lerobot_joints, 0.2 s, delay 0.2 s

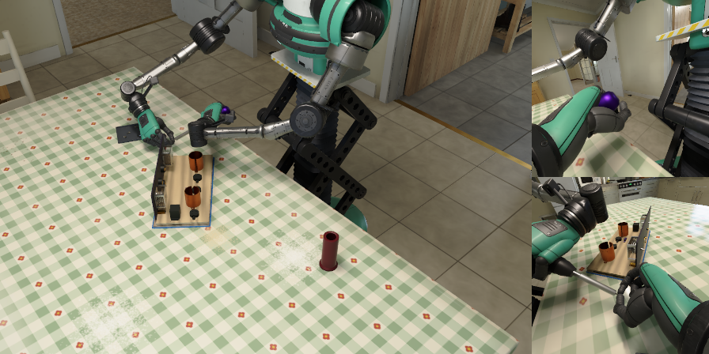R joints 36 26 -32 52 92 -85 -49, 435 -160 25, -58 33 -75, 50 87 0, 0, tips 17 39 107, 19 52 108, 7 45 62, -10 43 56, -22 42 51. L joints 33 5 -52 65 100 -93 -69, 255 -96 79, -69 -18 -71, 30 81 -50, 0, tips 36 -63 103, 20 -36 69, 5 -35 70, -9 -31 66, -21 -29 64. Torso joints 317. Base. Camera 989 1219 1069, -43 -64 -63, -83 56 -1
{"right_j1.pos": 36.0, "right_j2.pos": 26.2, "right_j3.pos": -31.8, "right_j4.pos": 52.1, "right_j5.pos": 91.9, "right_j6.pos": -85.5, "right_j7.pos": -49.1, "right_grip.pos": 0, "right_thumb_x.pos": 17.3, "right_thumb_y.pos": 38.5, "right_thumb_z.pos": 106.5, "right_index_x.pos": 19.4, "right_index_y.pos": 52.0, "right_index_z.pos": 108.3, "right_middle_x.pos": 6.8, "right_middle_y.pos": 44.8, "right_middle_z.pos": 62.4, "right_ring_x.pos": -9.8, "right_ring_y.pos": 43.3, "right_ring_z.pos": 56.1, "right_little_x.pos": -21.9, "right_little_y.pos": 41.9, "right_little_z.pos": 50.6, "left_j1.pos": 32.6, "left_j2.pos": 5.1, "left_j3.pos": -52.0, "left_j4.pos": 64.9, "left_j5.pos": 99.8, "left_j6.pos": -93.5, "left_j7.pos": -68.6, "left_grip.pos": 0, "left_thumb_x.pos": 35.6, "left_thumb_y.pos": -63.1, "left_thumb_z.pos": 103.0, "left_index_x.pos": 20.0, "left_index_y.pos": -36.3, "left_index_z.pos": 69.4, "left_middle_x.pos": 5.3, "left_middle_y.pos": -35.2, "left_middle_z.pos": 69.5, "left_ring_x.pos": -9.0, "left_ring_y.pos": -31.1, "left_ring_z.pos": 65.7, "left_little_x.pos": -21.4, "left_little_y.pos": -29.5, "left_little_z.pos": 63.9, "t1.pos": 317.5, "forward.pos": 0.0, "left.pos": 0.0, "turn_left.pos": 0.0}

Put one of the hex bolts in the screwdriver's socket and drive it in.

{"right_j1.pos": 36.0, "right_j2.pos": 26.2, "right_j3.pos": -31.8, "right_j4.pos": 52.1, "right_j5.pos": 91.8, "right_j6.pos": -85.4, "right_j7.pos": -49.1, "right_grip.pos": 5, "right_thumb_x.pos": 17.3, "right_thumb_y.pos": 32.5, "right_thumb_z.pos": 106.7, "right_index_x.pos": 18.1, "right_index_y.pos": 60.9, "right_index_z.pos": 108.3, "right_middle_x.pos": 6.8, "right_middle_y.pos": 42.8, "right_middle_z.pos": 69.4, "right_ring_x.pos": -9.8, "right_ring_y.pos": 41.3, "right_ring_z.pos": 62.1, "right_little_x.pos": -20.9, "right_little_y.pos": 39.9, "right_little_z.pos": 55.6, "left_j1.pos": 30.9, "left_j2.pos": 7.4, "left_j3.pos": -51.8, "left_j4.pos": 70.1, "left_j5.pos": 99.9, "left_j6.pos": -93.1, "left_j7.pos": -66.5, "left_grip.pos": 0, "left_thumb_x.pos": 34.2, "left_thumb_y.pos": -64.9, "left_thumb_z.pos": 102.0, "left_index_x.pos": 21.6, "left_index_y.pos": -46.3, "left_index_z.pos": 57.4, "left_middle_x.pos": 4.6, "left_middle_y.pos": -43.2, "left_middle_z.pos": 57.5, "left_ring_x.pos": -10.3, "left_ring_y.pos": -40.1, "left_ring_z.pos": 50.8, "left_little_x.pos": -21.4, "left_little_y.pos": -38.4, "left_little_z.pos": 46.8, "t1.pos": 317.5, "forward.pos": 0.0, "left.pos": 0.0, "turn_left.pos": 0.0}
